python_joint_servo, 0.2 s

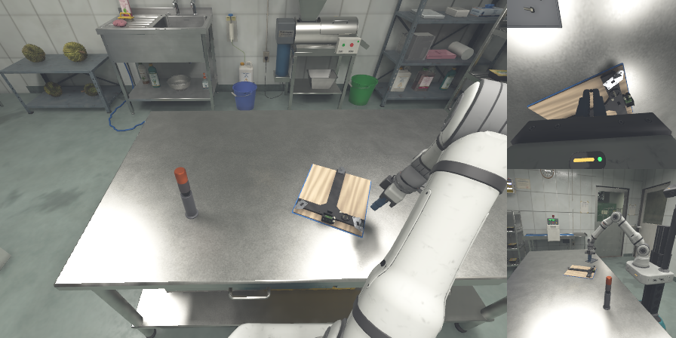R joints 36 39 102 24 47 80, 525 -259 77, 11 29 -95, -72 68 12, 6. Torso joints 455. Base. Head 0 43. Camera 6 151 731, 73 1 -69, 1 -100 0
arm.servo_j([0.634, 0.684, 1.773, 0.422, 0.812, 1.393])
arm.gripper.move(0.006)
torso.move(0.455)
base.move(0.000, 0.000, 0.000)
head.move(0.008, 0.756)

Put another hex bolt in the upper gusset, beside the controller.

arm.servo_j([0.511, 0.644, 1.821, 0.245, 0.757, 1.681])
arm.gripper.move(0.004)
